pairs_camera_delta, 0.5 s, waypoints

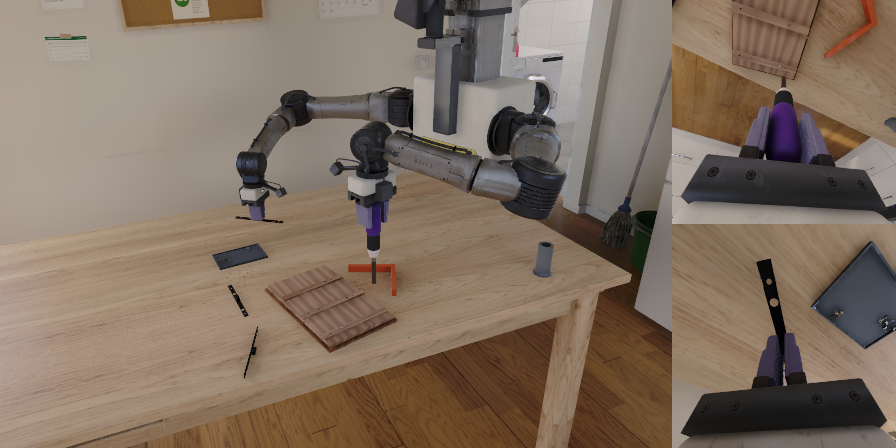R -249 -28 1662, 4 90 43, -30 42 -85, 7. L 80 -13 1148, 4 90 44, 79 -30 54, 34. Base. Camera 763, -4 -90 -43

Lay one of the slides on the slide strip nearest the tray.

R: position x=+92 y=+58 z=-175 rotation rx=-1.2 ry=-24.3 rz=-11.9 grip=-7 | L: position x=+0 y=-1 z=+0 grip=-33 | base forward=+0 left=+0 turn_left=+0.0
